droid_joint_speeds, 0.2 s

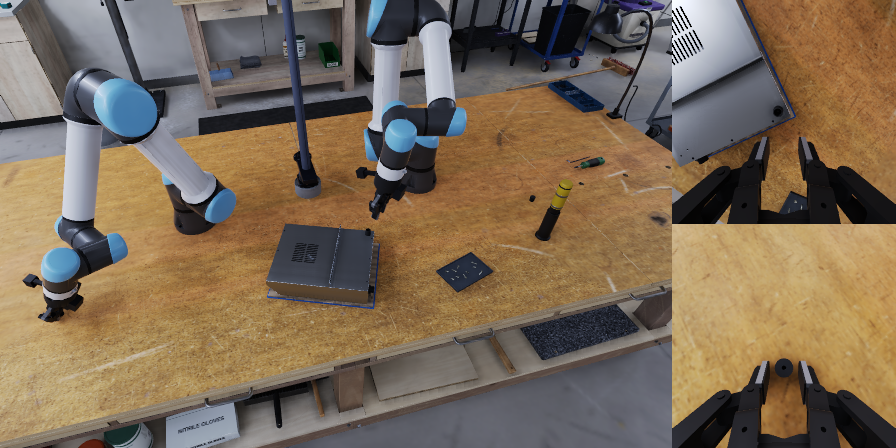R joints -52 22 130 164 117 64, 376 -793 27, -25 -43 -87, -87 50 0, 32. L joints 16 -10 123 109 81 58, 365 154 179, -12 -11 -99, -67 74 0, 32. Camera 1235 -184 999, -71 17 -69, 25 97 -2

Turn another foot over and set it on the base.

[0.00, 0.01, 0.00, 0.00, 0.00, 0.00, 0.86, -0.25, -0.22, -0.24, -0.34, 0.20, 0.20, 0.62]
